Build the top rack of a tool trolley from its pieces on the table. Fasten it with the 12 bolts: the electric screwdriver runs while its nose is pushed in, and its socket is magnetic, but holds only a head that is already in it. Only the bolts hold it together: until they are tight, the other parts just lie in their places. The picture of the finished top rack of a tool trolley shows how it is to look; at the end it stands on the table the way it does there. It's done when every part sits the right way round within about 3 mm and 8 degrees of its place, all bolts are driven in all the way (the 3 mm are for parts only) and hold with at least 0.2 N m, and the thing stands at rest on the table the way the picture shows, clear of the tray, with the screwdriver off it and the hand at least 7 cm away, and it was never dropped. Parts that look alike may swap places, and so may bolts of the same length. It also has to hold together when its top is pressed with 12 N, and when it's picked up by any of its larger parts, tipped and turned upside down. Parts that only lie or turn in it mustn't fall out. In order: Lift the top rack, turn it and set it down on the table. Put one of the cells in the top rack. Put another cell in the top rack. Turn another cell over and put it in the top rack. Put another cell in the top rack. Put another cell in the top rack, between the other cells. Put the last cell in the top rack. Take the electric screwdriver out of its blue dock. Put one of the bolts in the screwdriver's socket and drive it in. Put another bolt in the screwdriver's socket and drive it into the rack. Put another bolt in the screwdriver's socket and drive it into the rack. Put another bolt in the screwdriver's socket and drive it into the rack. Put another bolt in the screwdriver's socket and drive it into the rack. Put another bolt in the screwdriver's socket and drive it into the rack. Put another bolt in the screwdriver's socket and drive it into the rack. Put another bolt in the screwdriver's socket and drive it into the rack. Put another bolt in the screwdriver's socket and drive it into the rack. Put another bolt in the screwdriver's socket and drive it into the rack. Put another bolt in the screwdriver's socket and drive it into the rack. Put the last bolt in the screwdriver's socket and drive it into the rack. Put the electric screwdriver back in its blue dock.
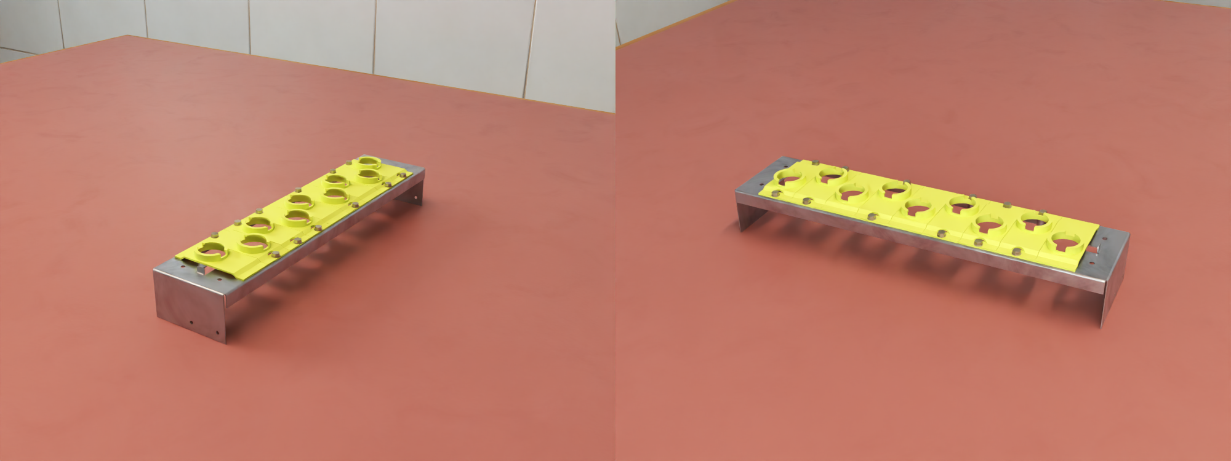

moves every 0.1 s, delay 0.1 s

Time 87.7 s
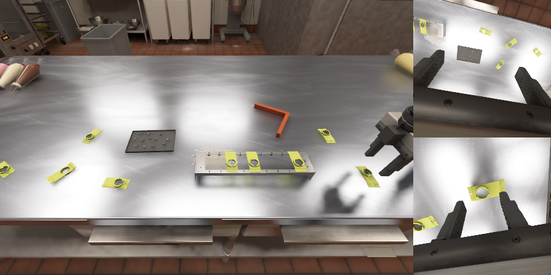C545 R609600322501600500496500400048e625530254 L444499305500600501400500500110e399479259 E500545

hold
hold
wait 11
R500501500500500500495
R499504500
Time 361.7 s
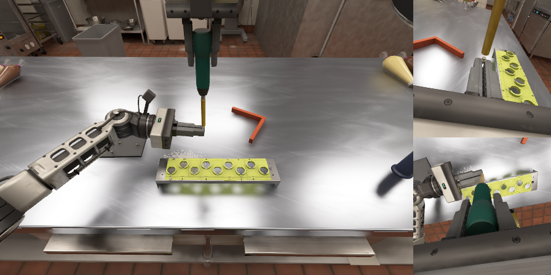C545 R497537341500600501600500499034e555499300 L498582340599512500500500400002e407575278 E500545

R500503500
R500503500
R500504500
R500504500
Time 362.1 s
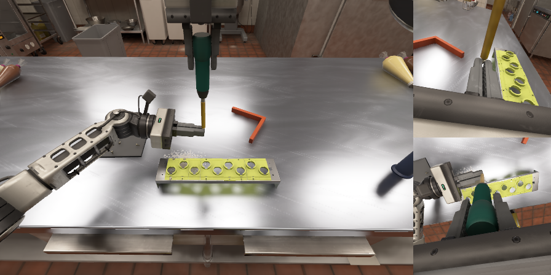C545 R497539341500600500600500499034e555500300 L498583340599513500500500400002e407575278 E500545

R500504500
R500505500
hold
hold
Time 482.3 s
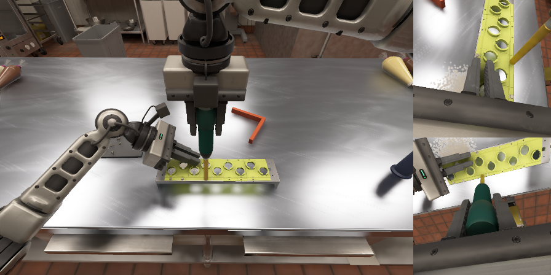C546 R498557312500600502600500499034e569512303 L493594325582557499499500400008e409585269 E500545

hold
hold
R500505500
hold
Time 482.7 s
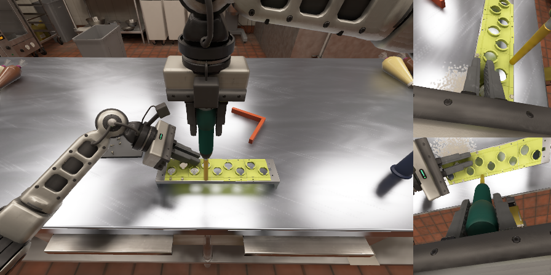C546 R498557312500600503600501499034e569512303 L493594325582557499499500400008e409585269 E500545

hold
hold
hold
hold
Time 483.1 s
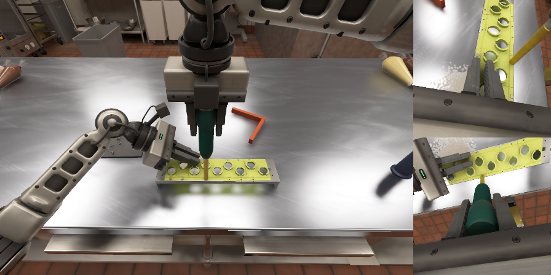C546 R498557312499600503600501499034e569512303 L493594325582557499499500400008e409585269 E500545

R500505501
hold
hold
hold
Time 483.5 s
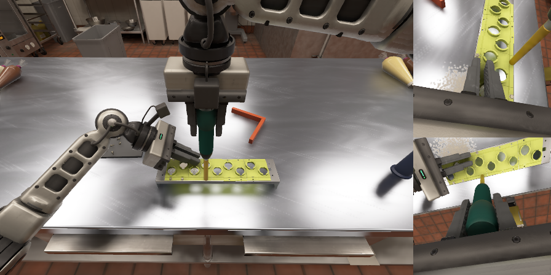C546 R498557312499600502600501500034e569512303 L493594325582557499499500400008e409585269 E500545

hold
hold
hold
hold
Re495531507
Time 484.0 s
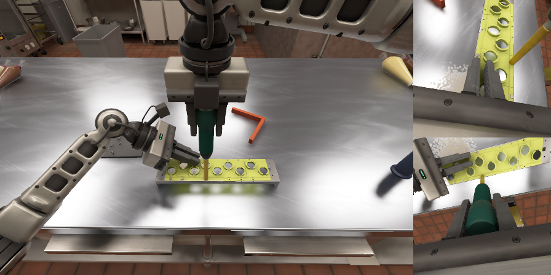C546 R498557312499600502600501499034e569512303 L493594325582557499499500400008e409585269 E500545

hold
hold
R500504500
hold
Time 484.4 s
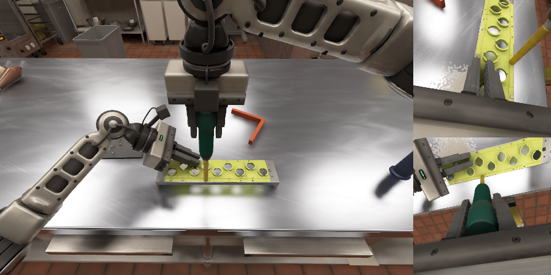C546 R498558312499600503600501499034e568521304 L493595325582557499499500400008e409585268 E500545

hold
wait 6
R499503500e501497499 L500504500
R499501500
R500499500e502491499 L499505501
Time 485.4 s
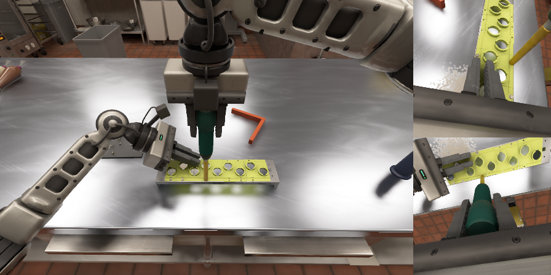C546 R498557312500600503600500499034e568519304 L493595325583556499499500400008e409585268 E500545

R500495501 L499506501
R500491501e501488498
R502484504e502481495 L499505499
R505480511 L498503499
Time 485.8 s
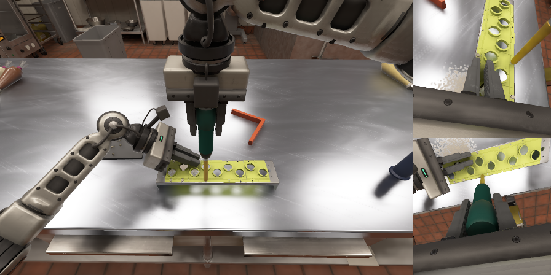C546 R498556312499600502600501499034e569516303 L493596325583556499499500400008e409585268 E500545

R509479519e504485495 L496498500499500502500
R514478528e506479493 L493492502499500503500
R517476534 L487487504499499504500
R519475537e502487495 L479488508498497507500
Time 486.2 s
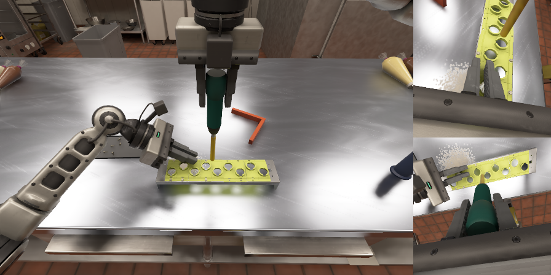C546 R503545322499600502600501499034e571507301 L490592325581559499499499400008e408584269 E500545

R519477536e499486495 L472494512497496510500
R517480533e497483495 L467501514495495513500
R513484526e495485496 L464505515494494515500
R508489518 L461507517495493516500
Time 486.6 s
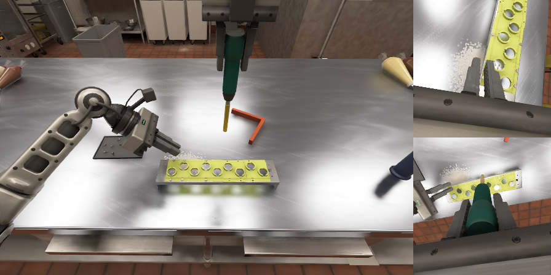C546 R512536338499600502600501499034e570500298 L475591332568573500508493401008e402576274 E500545

R504493510 L460507517495493517500
L461506517495493517500
L461506517495493516500
L461507517496493516500
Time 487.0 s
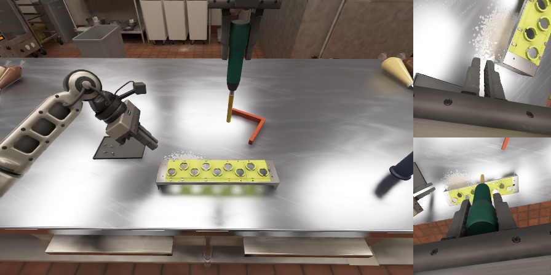C546 R513534341499600502600501499034e569499298 L458594339547588500521489403008e399568279 E500545

L461506518497492516500
L461505518498492516500
L460505517498492517500
L460505517498491517500
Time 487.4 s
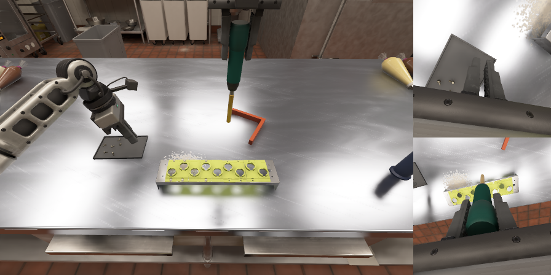C546 R513534341499600502600501499034e569499298 L442597346527596501534491406008e398563282 E500545

L463506516499492515500
L468509513499493513500
L475511510499495511500e506499506
L483512507499497508500
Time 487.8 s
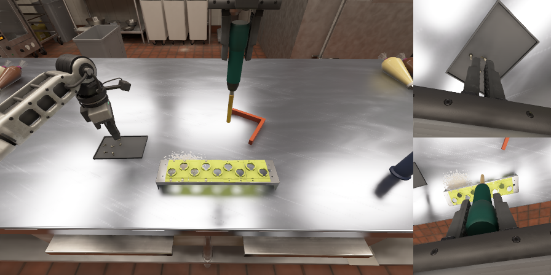C546 R513534341499600502600501499034e569499298 L426601354504600500546499411008e400558286 E500545

L491511504500498504500
R500499500 L496508502
L499506500
hold
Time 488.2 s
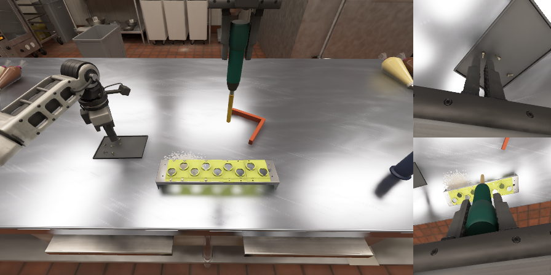C546 R513534341499600502600501499034e569499298 L423604355500600500548500412008e401559286 E500545

hold
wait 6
L500501500
L501502501
L501504501
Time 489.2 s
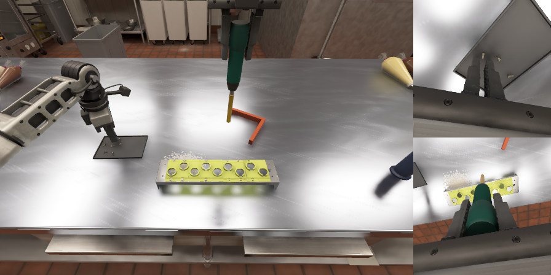C546 R513534341499600502600501499034e569499298 L423605355500600500548500412008e401559286 E500545

L500504501
L500504500
L500504500
L500504500
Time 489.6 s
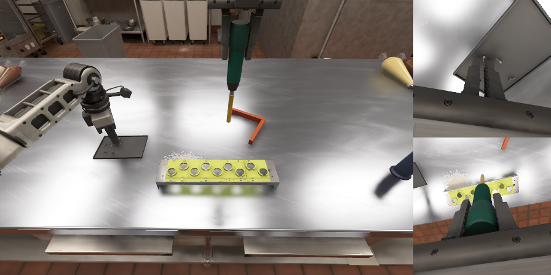C546 R513534341499600502600501499034e569499298 L423606355500600500548500412008e401559287 E500545

L501503500
hold
L500500500
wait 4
L500501500
hold
hold
hold
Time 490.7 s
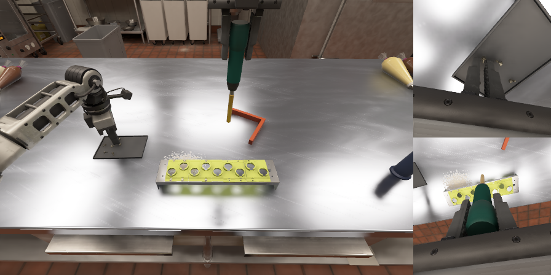C546 R513534341499600502600501499034e569499298 L424608355500600500548500412008e401560287 E500545

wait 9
L500501500500500500497
hold
hold
hold
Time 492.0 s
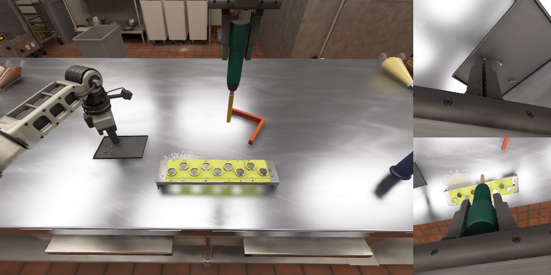C546 R513534341499600502600501499034e569499298 L424608355500600500548500412002e401560287 E500545

L500501500500500500497
hold
hold
L500498500500500500507
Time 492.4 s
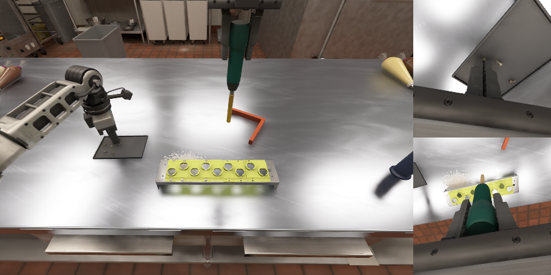C546 R513534341499600502600501499034e569499298 L424608355500600500548500412002e401560287 E500545

L501493500
L506487499500501497500
L514483498501503492500
L526483495502505485500
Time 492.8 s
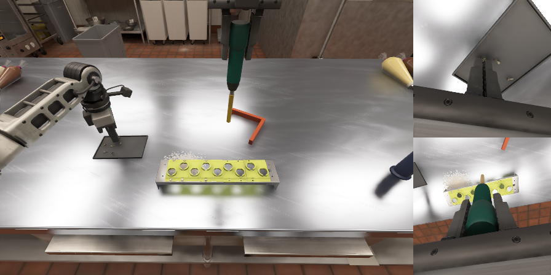C546 R513534341499600502600501499034e569499298 L425605355502600500547499412002e401559287 E500545

L537485493502507480500
R500497500 L547487491503509475500
R500495500 L554488490504510470500
R499491499 L556489489504510469500e508523490
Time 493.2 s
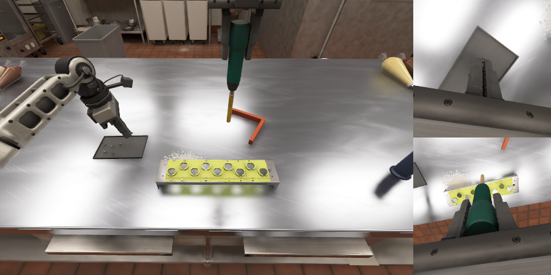C546 R513533341499600502600501499034e569499298 L444597351536593502534489407002e400564283 E500545

R499488499 L556489489505509469500
R499487500e495491497 L556488490506508468500
R499487500 L555487490508507468500
R497490500e494490496 L553486490509506469500
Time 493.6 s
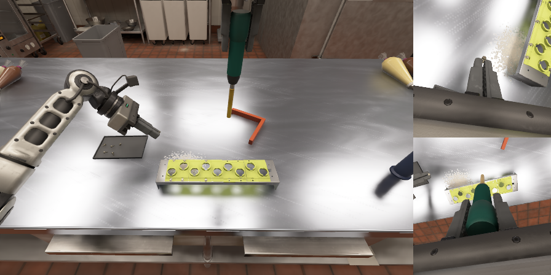C546 R512529341499600502600501499034e567497297 L465593347571570501516485403002e405572280 E500545

R494495500 L551485490509505470500
R491500500 L545487491509505472500
R489504500 L538490492508504476500
R488507501 L528492493505502483500
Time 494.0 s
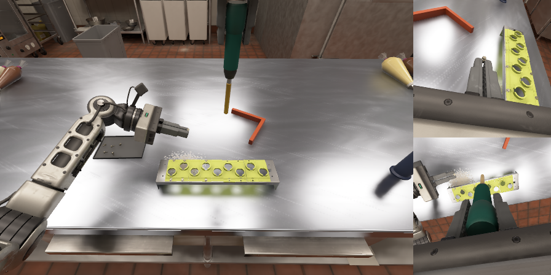C546 R509528341499600502600501499034e563494297 L490586342596527500502496400002e418586274 E500545

R488508501 L518495495503501489500
R487509500e491500501 L509498498502501494500
R487508500 L503499500
R487507500
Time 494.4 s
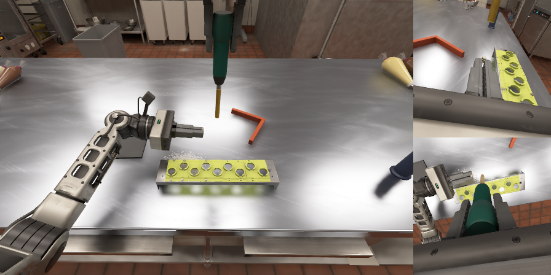C546 R505531341499600502600501499034e560495298 L496584341599512500500500400002e422589272 E500545

R487508500
R488507500
R490505500
R494504500
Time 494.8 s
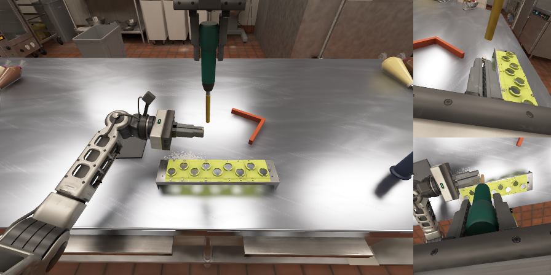C546 R499535341499600502600501499034e556496299 L497584341599512500500500400002e422589272 E500545

R496503500
hold
hold
R500499499
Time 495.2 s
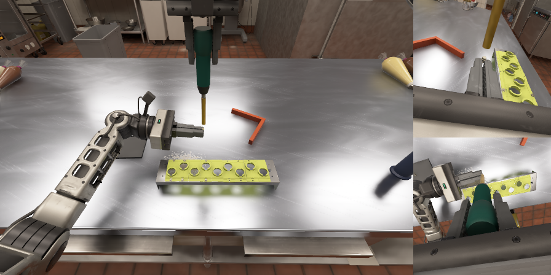C546 R497536341499600502600501499034e555497299 L496584341599512499499500400002e422589272 E500545

hold
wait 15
R499502500
R499505500
R499506500
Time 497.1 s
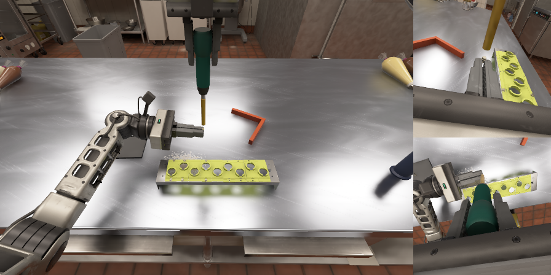C546 R496538341499600502600501499034e555498299 L496584341599512499499500400002e422589272 E500545

R499505500
R499505500
R500504500
R501503500
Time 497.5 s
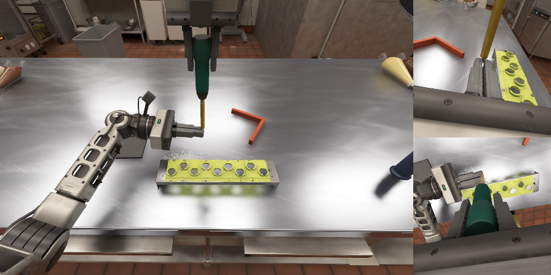C546 R496540341499600502600501499034e555499300 L496584341599512499499500400002e422589272 E500545

R500504499
R500505500
R500506500
R500506500
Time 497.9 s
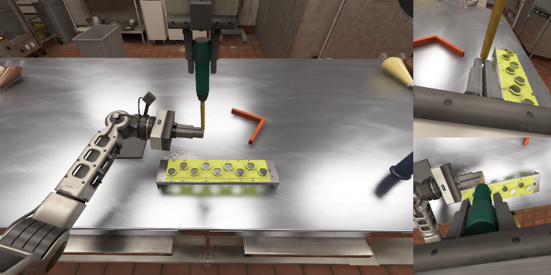C546 R496541341499600502600501499034e555499300 L496585341599513499500500400002e422589272 E500545

R500506500
hold
hold
hold
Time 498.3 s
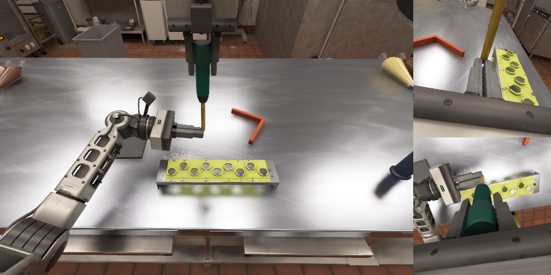C546 R496542341500600502600500499034e556500300 L496584341599513499499500400003e422588272 E500545

L500497500500500499507
R499500500 L501498500
R499497500
hold
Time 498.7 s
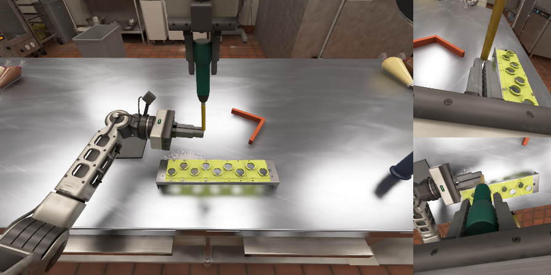C546 R496541341500600502600500499034e555499300 L496584341599513499499500400003e422588272 E500545

L500499499
hold
hold
L500499500500500500507
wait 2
R500500500
hold
